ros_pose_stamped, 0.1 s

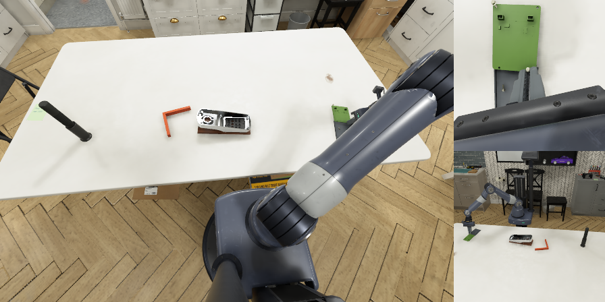R 440 -457 25, 32 2 -95, 8 -100 1, 6. Base. Camera 5 146 676, 46 -4 -88, -10 -100 0
pose: {position: {x: 0.4401, y: -0.4571, z: 0.0246}, orientation: {x: -0.986, y: -0.040, z: -0.162, w: 0.003}}
gripper: {position: 0.0063}
base: {forward: 0.0000, left: 0.0000, turn_left: 0.000}

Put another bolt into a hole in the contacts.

pose: {position: {x: 0.4405, y: -0.4576, z: 0.0239}, orientation: {x: -0.986, y: -0.040, z: -0.162, w: 0.003}}
gripper: {position: 0.0123}
base: {forward: 0.0001, left: 0.0000, turn_left: 0.000}
